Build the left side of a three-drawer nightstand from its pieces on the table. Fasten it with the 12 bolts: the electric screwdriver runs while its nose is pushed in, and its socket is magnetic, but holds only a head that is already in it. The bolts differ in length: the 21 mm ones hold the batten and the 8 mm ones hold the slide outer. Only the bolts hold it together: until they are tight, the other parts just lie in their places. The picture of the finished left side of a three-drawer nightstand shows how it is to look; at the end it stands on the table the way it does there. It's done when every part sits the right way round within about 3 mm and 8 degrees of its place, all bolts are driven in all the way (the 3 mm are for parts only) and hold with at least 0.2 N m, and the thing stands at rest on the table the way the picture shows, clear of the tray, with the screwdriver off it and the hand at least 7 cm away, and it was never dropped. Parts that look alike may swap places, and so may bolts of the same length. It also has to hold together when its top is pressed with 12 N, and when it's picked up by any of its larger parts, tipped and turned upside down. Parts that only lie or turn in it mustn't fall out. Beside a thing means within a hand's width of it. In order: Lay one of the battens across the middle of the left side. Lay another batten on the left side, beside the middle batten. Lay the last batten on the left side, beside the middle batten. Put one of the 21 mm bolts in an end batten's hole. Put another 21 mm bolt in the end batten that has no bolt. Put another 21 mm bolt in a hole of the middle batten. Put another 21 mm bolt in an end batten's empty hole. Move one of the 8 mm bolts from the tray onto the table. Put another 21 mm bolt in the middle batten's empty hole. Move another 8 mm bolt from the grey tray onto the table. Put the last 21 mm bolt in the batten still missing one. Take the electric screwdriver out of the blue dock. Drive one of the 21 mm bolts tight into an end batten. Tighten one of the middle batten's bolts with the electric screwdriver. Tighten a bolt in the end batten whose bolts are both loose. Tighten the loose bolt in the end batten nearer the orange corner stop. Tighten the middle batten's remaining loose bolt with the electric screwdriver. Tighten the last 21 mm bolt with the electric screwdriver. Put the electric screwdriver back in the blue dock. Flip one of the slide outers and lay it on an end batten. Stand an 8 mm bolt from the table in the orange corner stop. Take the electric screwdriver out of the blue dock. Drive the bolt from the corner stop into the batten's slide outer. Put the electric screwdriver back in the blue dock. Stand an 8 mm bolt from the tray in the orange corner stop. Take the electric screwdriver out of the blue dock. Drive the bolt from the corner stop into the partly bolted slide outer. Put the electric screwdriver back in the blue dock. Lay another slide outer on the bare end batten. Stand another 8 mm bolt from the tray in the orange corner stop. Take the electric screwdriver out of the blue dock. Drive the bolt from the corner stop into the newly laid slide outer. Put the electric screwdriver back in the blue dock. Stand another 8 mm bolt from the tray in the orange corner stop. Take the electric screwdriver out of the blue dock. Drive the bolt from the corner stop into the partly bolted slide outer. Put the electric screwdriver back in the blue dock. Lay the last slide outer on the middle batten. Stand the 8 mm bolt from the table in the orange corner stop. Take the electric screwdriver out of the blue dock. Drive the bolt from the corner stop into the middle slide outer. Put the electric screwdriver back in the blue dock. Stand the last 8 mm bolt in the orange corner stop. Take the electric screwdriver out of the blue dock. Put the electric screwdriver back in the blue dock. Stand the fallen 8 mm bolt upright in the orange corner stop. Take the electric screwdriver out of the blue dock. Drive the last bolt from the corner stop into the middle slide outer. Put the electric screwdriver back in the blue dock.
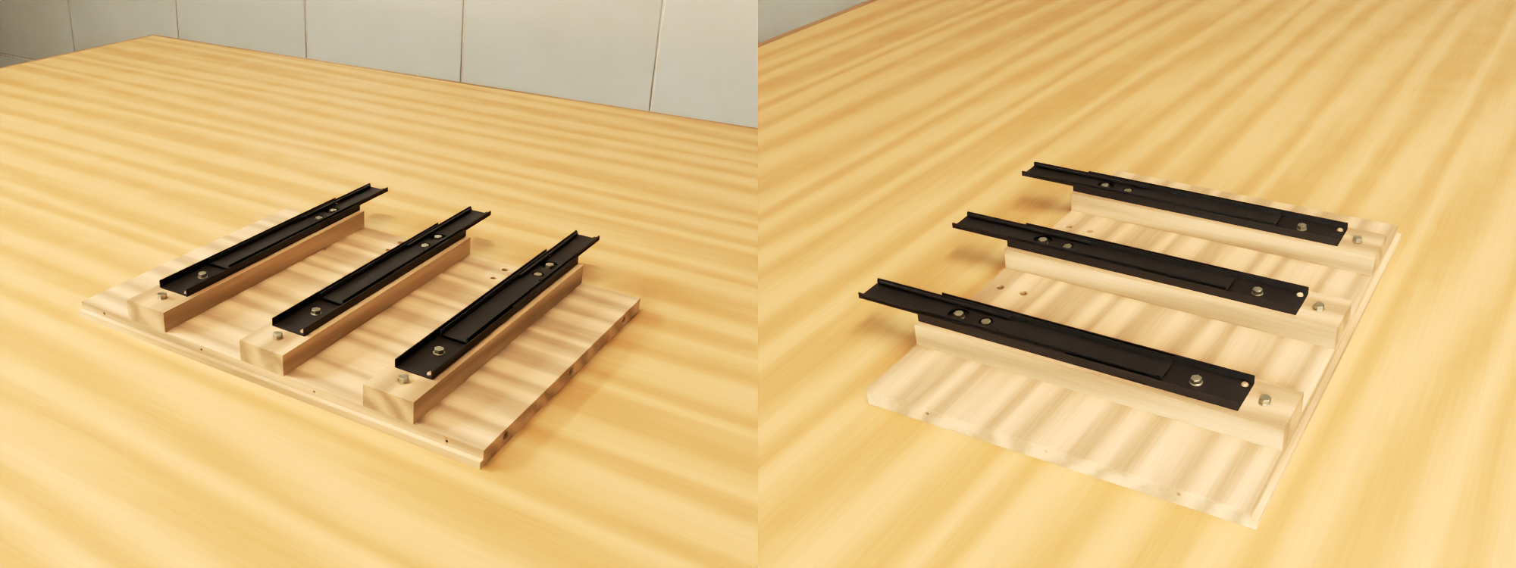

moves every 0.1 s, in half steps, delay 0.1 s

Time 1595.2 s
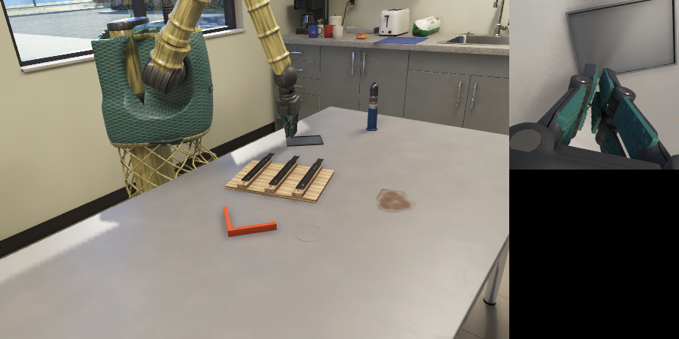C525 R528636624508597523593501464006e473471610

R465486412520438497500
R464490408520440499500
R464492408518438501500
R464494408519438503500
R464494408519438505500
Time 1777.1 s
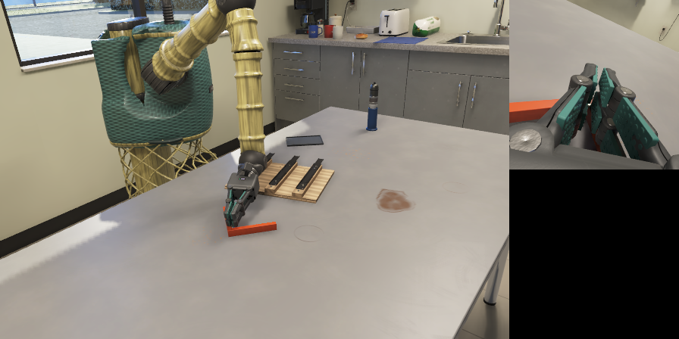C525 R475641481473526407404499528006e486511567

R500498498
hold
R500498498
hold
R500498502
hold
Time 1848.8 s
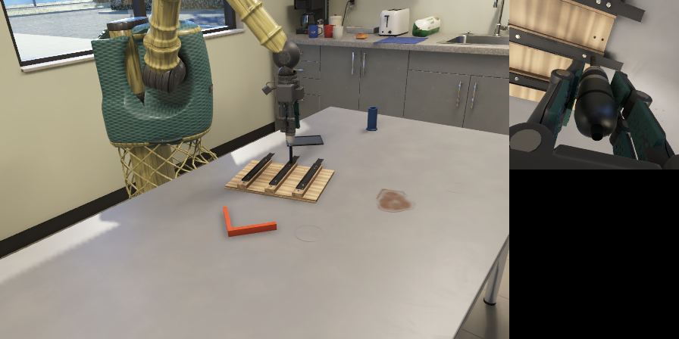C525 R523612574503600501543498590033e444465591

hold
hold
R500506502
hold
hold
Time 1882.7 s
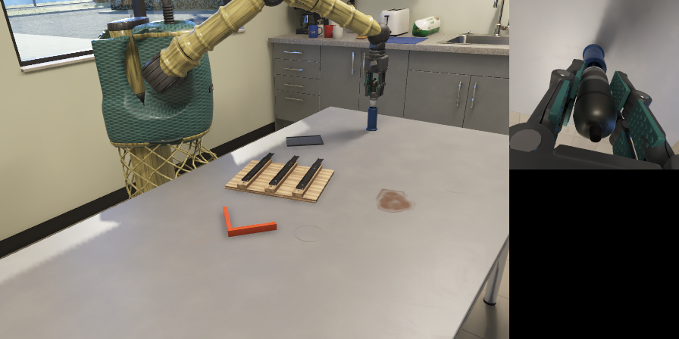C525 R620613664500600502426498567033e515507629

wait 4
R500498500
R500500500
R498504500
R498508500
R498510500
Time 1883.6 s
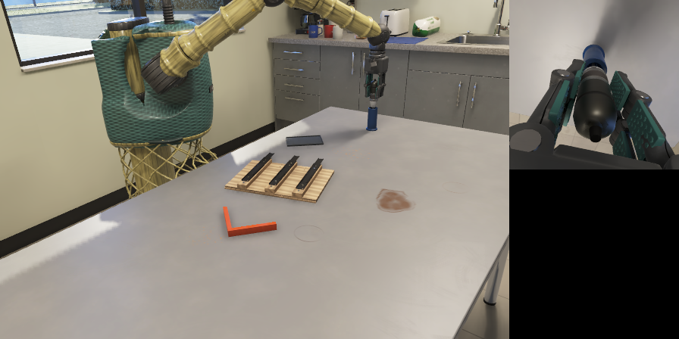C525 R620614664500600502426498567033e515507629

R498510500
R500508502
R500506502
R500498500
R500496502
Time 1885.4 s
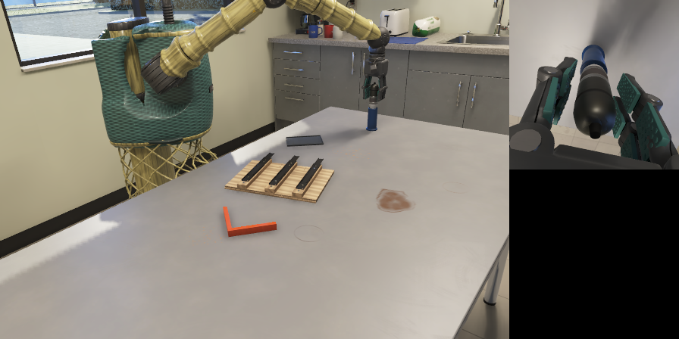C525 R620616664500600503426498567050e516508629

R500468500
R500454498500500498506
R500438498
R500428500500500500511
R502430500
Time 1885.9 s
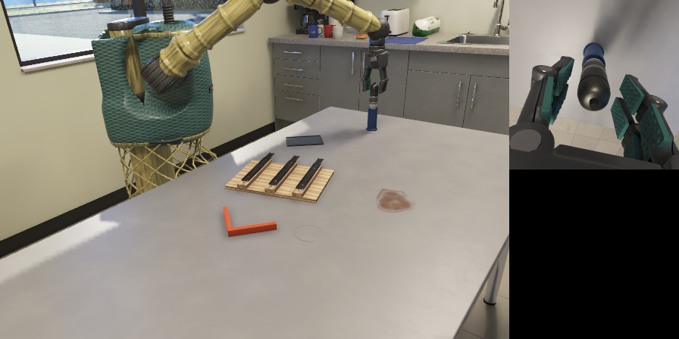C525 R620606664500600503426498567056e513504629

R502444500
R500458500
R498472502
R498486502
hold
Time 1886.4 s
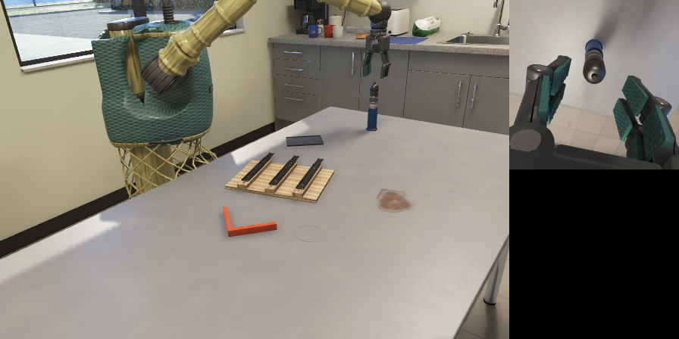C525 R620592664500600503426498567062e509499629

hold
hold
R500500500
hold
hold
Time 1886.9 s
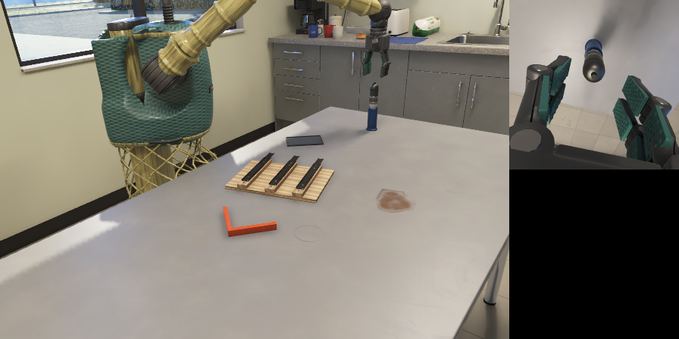C525 R620592664500600503426498567062e509499629

hold
hold
hold
hold
hold
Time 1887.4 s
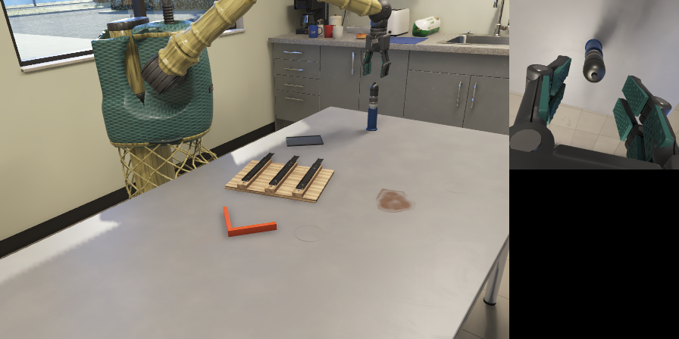C525 R620592664500600503426498567062e510499629

done
